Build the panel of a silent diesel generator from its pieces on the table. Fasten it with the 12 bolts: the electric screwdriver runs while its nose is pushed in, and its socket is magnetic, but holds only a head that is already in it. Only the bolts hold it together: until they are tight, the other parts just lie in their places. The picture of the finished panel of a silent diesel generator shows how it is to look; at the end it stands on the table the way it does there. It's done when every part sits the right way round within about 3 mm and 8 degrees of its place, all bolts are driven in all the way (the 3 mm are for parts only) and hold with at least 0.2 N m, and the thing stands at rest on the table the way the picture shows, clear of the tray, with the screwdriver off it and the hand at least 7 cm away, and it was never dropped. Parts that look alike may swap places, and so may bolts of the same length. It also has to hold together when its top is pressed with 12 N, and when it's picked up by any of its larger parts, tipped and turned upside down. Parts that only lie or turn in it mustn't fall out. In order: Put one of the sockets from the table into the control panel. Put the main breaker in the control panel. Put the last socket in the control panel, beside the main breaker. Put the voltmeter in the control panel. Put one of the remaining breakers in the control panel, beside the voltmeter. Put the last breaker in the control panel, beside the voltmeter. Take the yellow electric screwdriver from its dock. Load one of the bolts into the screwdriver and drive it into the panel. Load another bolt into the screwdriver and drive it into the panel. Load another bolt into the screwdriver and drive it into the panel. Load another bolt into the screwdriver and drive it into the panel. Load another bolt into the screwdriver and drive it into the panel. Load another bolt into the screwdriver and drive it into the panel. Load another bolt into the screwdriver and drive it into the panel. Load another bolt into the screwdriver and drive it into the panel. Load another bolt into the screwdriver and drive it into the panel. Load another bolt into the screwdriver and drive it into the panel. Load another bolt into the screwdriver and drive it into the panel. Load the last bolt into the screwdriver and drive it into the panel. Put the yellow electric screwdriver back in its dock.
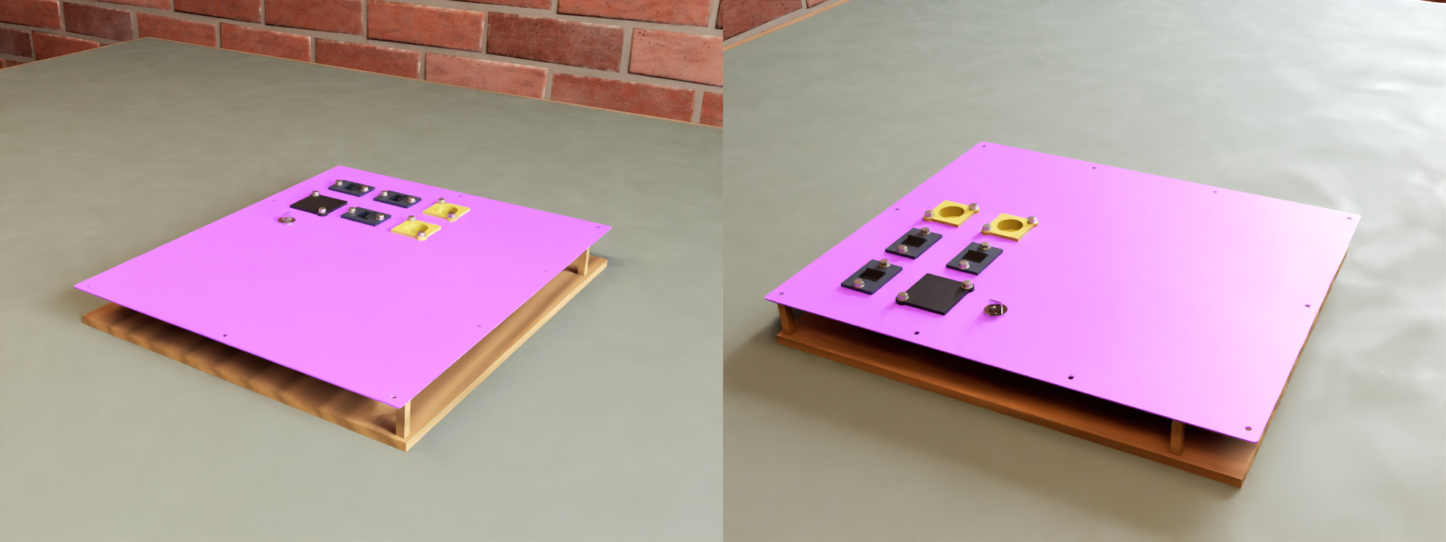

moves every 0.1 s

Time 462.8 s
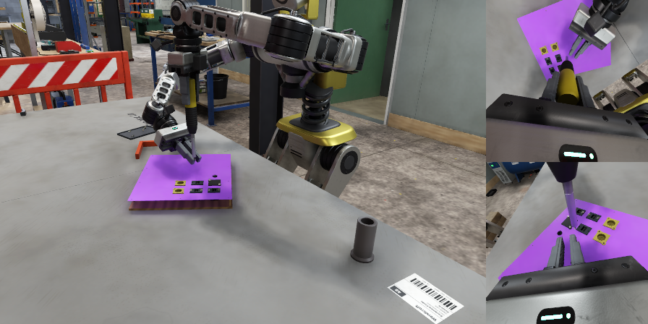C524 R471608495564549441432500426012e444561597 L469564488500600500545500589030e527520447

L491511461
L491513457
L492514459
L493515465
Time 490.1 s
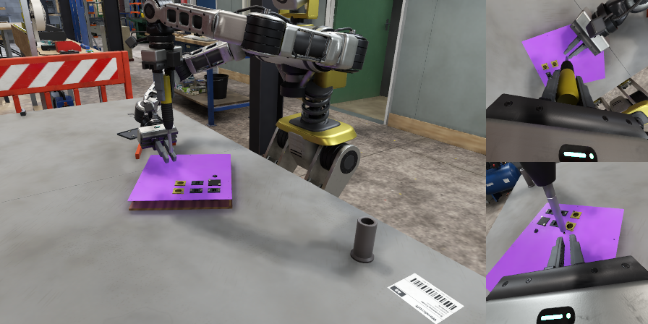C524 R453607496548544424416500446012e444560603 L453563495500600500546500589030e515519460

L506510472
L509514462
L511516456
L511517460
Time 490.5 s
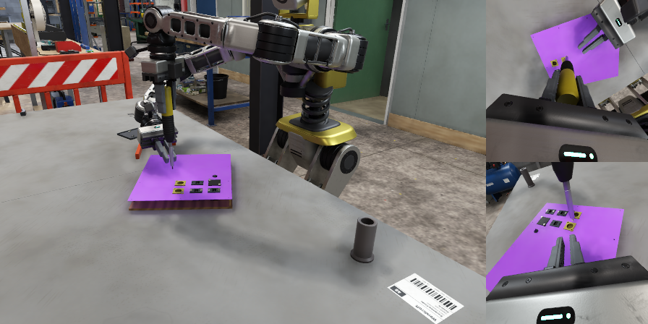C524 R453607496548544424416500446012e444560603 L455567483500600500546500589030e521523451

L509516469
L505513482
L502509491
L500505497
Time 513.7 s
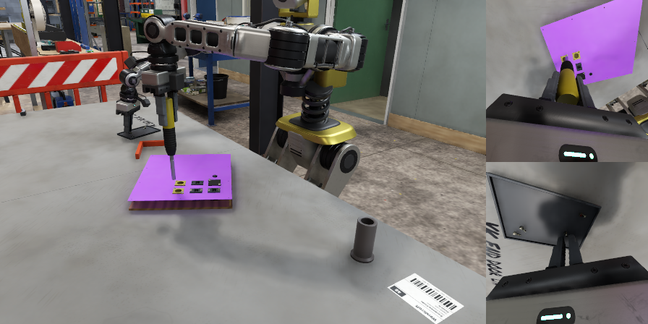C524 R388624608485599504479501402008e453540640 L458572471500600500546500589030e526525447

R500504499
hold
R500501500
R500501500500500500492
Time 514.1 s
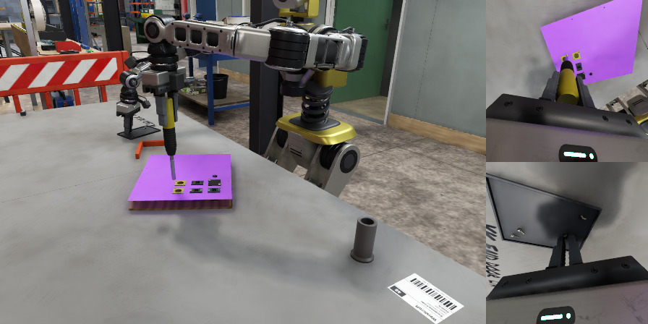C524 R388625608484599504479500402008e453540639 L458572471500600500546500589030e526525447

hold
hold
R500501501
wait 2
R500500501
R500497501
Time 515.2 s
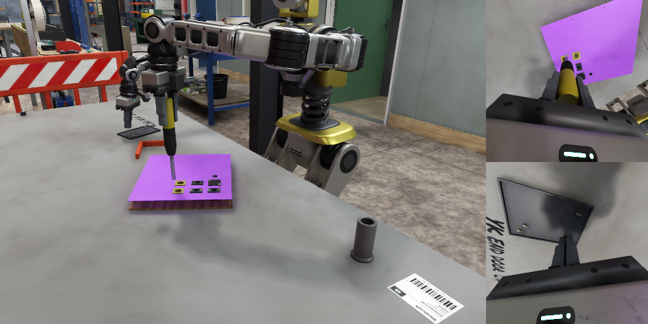C524 R389617606485599502478499402002e454538642 L458572471500600500546500589030e526525447

R514481476492504495500
R521489465489505493500
R525496456487506492500e498497497
R527499452486507490500
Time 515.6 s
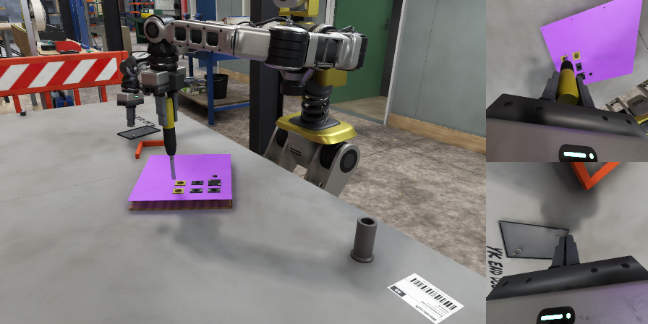C524 R398613591495599486470485406002e454537642 L458572471500600500546500589030e526524447

R527499450486507489500
R527500450486507489500
R527498451486507489500
R529497452486507488500
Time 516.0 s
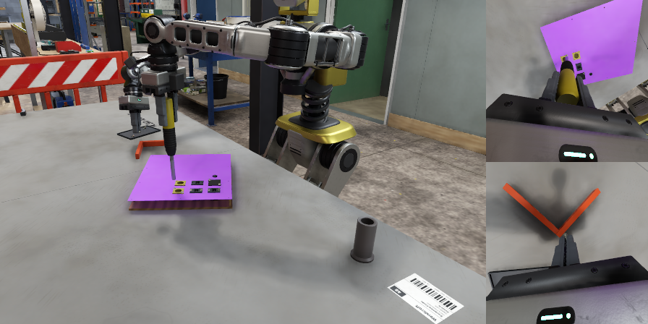C524 R409612569508594466457473414002e452539639 L458572471500600500546500589030e526524447

R529497452486507488500e495504492
R529498452487506488500
R529498451487506487500
R530498451487506486500
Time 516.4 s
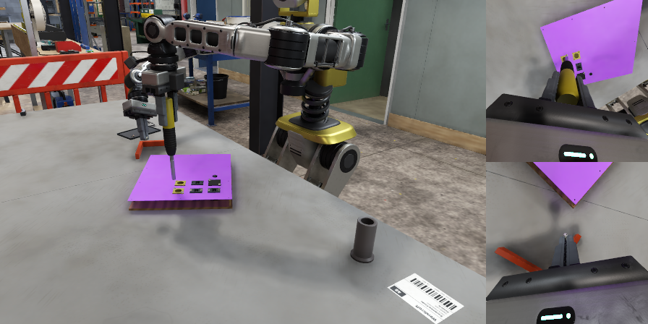C524 R421611548521583448443466425002e449542634 L458572471500600500546500589030e526524447

R530498451487506486500
R529497452488505486500e493511483
R528496454488505486500
R528495454489504486500
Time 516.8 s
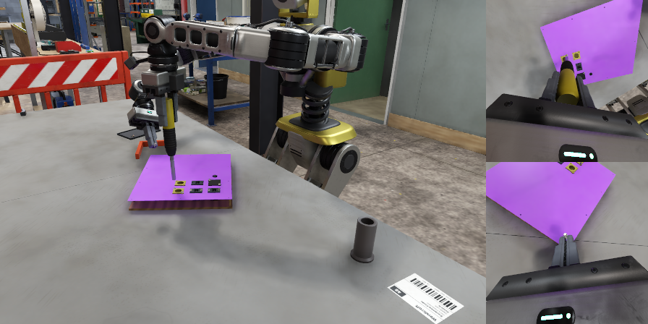C524 R433610528532567432431467435002e447547627 L458572470500600500546500589030e526525447

R529495454489504485500
R528496453489504485500
R528497454489503485500
R525497459490502486500
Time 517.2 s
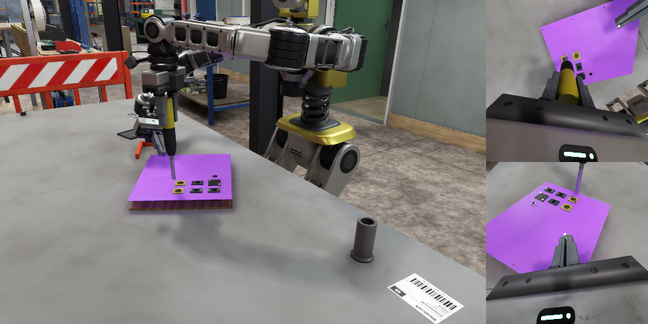C524 R445608508541547422422474443002e445557617 L458572471500600500546500589030e526525447

R521497466492502488500
R515498476494502492500
R509499485497501495500e501507489
R504499493
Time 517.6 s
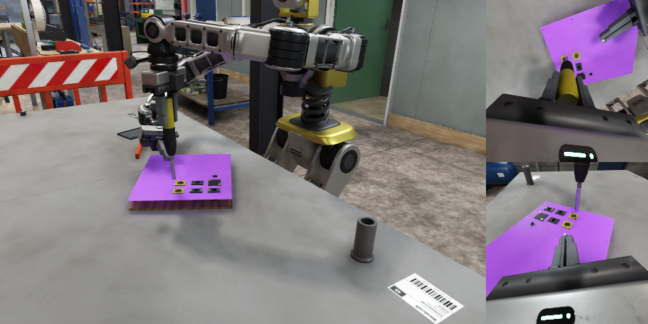C524 R451608499544537418418479447002e447564610 L458572471500600500546500589030e526525447

R501499498499500499500
hold
hold
R500500500
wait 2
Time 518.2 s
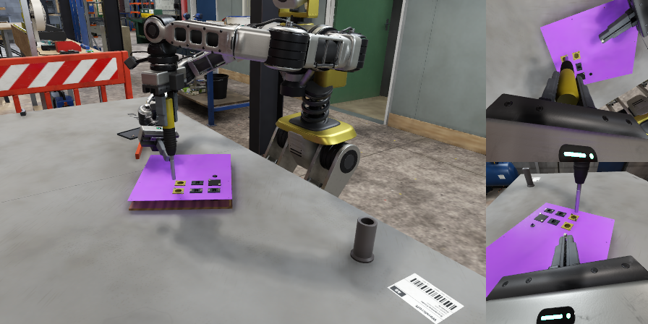C524 R451608499544536418418479447002e447564609 L458572471500600500546500589030e526525447

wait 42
L500499501
L499497505
L498495511
L496490521
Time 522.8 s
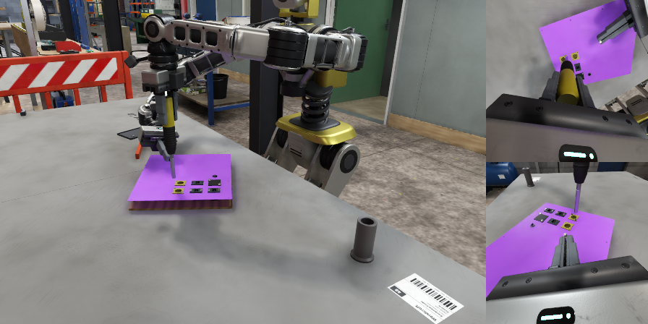C524 R451608499544536418418479447002e447564609 L458572472500600500545500589030e525524448

L495486531
L493481540
L493479545
L494482540
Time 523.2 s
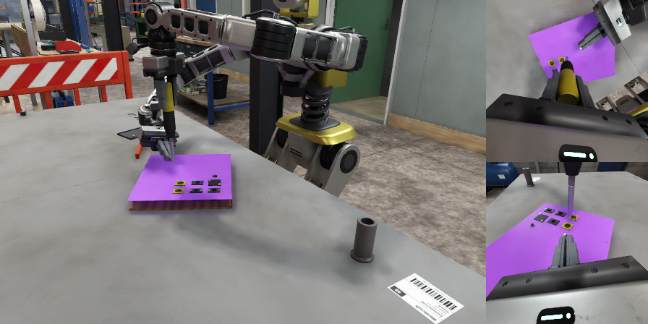C524 R451608499544536418418479447002e447564609 L455564488500600500546500589030e518520455

L495489531
L496496519
L498499510
L499500503
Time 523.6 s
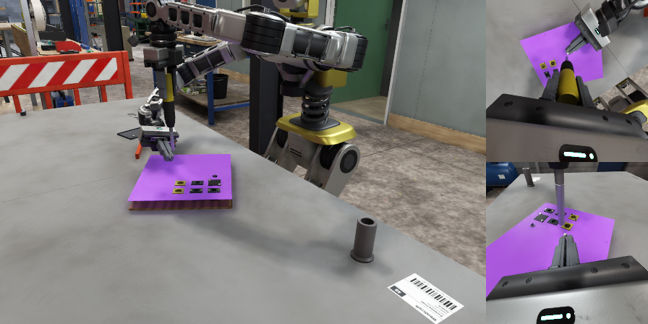C524 R451608499544536418418479447002e447564609 L453562498500600500546500589030e514519461

hold
hold
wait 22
L499500501
L496502502
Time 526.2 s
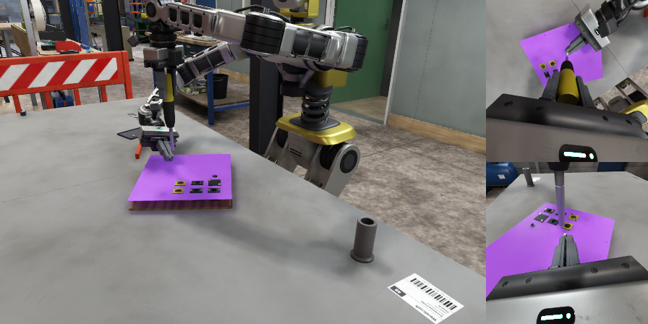C524 R451608499544536418418479447002e447564609 L453562498500600500546500589030e514519461

L494504503
L494505503
L495505503
R500499500 L497504502
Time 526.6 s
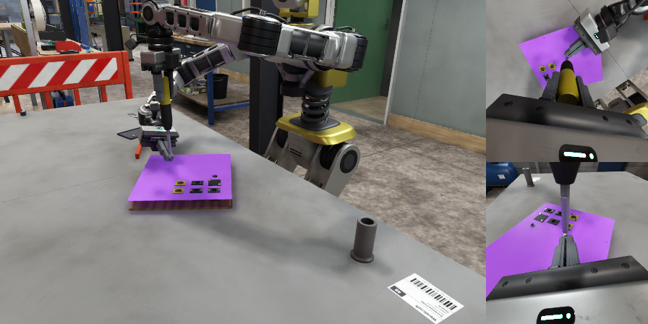C524 R451608499544536418418479447002e447564609 L451564499500600500546500589030e512520463

L499503501
L500502501
L501501500
L501501501
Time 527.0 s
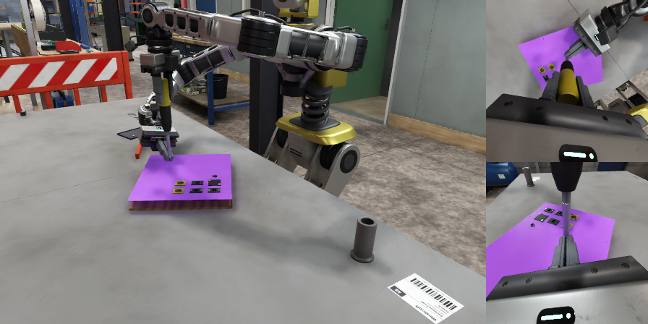C524 R451608499544536418418479447002e447564609 L450566499500600500546500589030e512521463

L502501501
hold
R500498500501500498500 L502501501
R501498500504500493500
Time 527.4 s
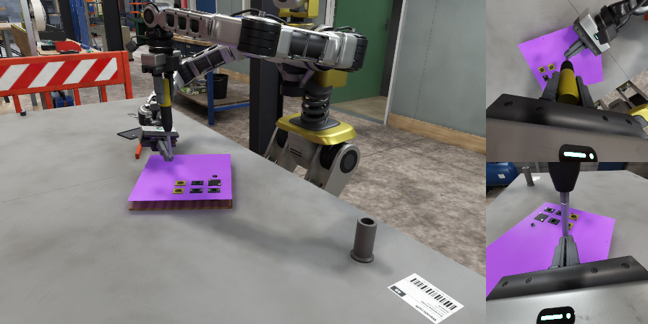C524 R451608499545536418418480446002e446564609 L451566500500600500546500589030e512521463

R501498501507500489500
R501499501508500488500 L500500500
R501499500506500491500
R501499500503500495500 L499500499
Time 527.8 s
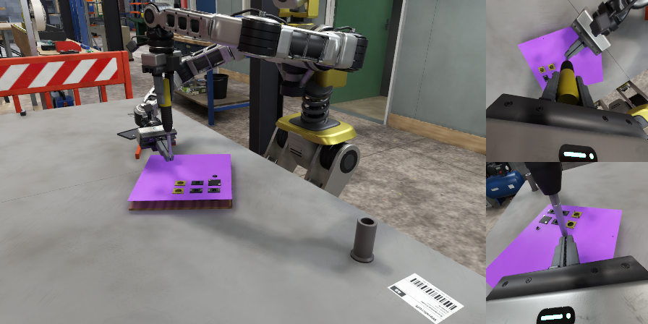C524 R451608499550537422416498445002e445562606 L451566500500600500546500589030e512520463

L499500500501490500500
L500500500500470500500
L500500499500455500500
L500500499500449500500
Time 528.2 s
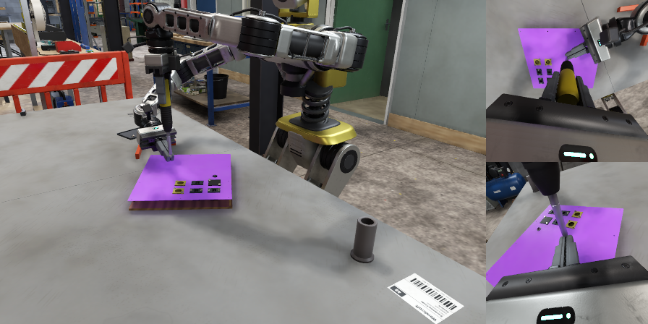C524 R452608499551537422416500445001e445562606 L451566499500600500510500600030e512520463

L500500499500448500500
L501500499500447500500
L501500499500467500500
L500500500500507500500
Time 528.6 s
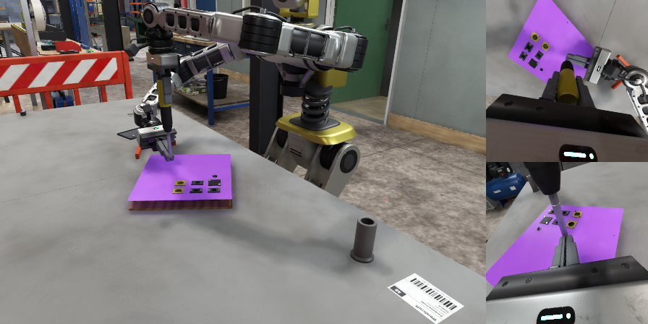C524 R452608499551537422416500445001e445562606 L451566499500600500448500585030e513519462

L499501501500539500500
L499501501500551500500
L500501501500552500500
L501500501500552500500
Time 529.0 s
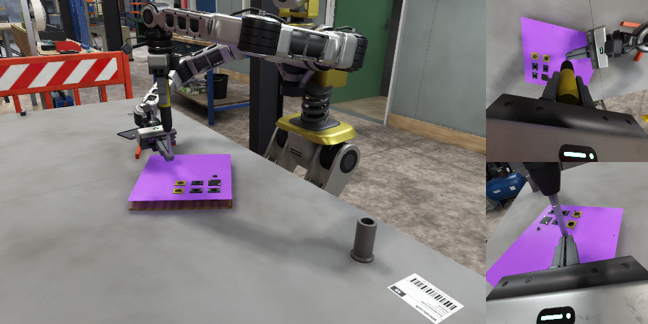C524 R451608499551538422416500445002e445562606 L451566499500600500499500600030e512520463

L501500501500543500500
L500500500500523500500
hold
L500499500
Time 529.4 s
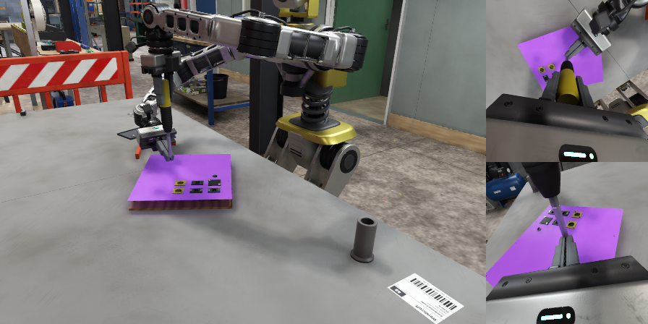C524 R451608499551537422416500445001e445562606 L451566499500600500546500589030e512521463

hold
hold
hold
R500500500500500500515
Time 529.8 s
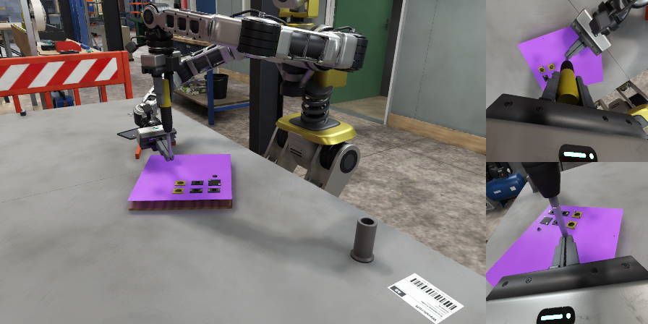C524 R451608499551537422416500445001e445562606 L451566499500600500546500589030e512521463

R500501500500500500511
hold
hold
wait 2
L500498500
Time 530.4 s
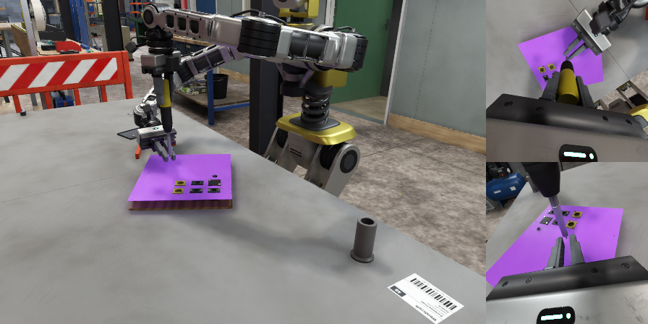C524 R451608499551537422416500445012e445562606 L451566499500600500545500589030e512521463

L500496500
L501492500
L501490501
L502491499
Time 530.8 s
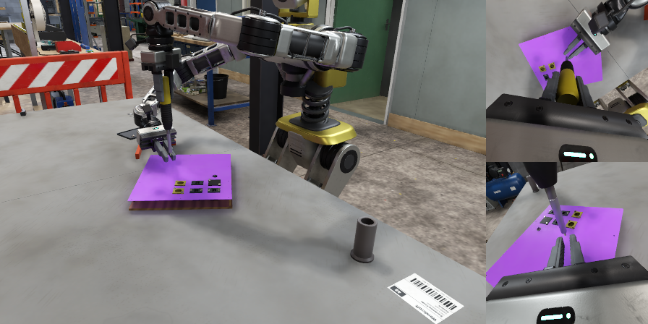C524 R451608499551537422416500445012e445562606 L451564499500600500545500589030e512520463

L505497496
L511502491
L519506486
L526509481
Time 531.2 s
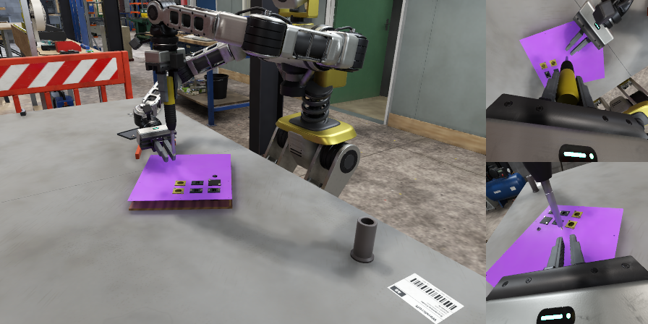C524 R451608499551537422416500445012e445562606 L456564496500600500545500589030e516520458

L533511475
L536512473
L533514474
L527515478
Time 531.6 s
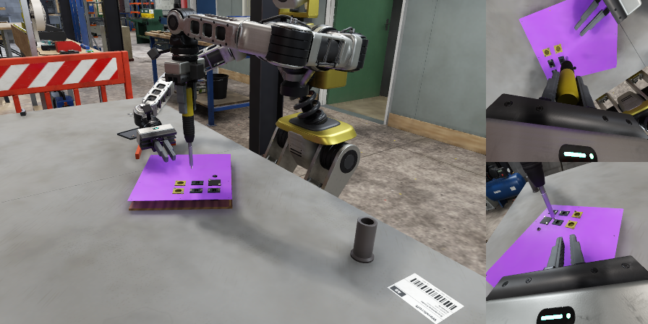C524 R452608499551537422416500445012e445562606 L469570485500600500545500589030e529524444

L520514484
L513510491
L507507497
L502504499
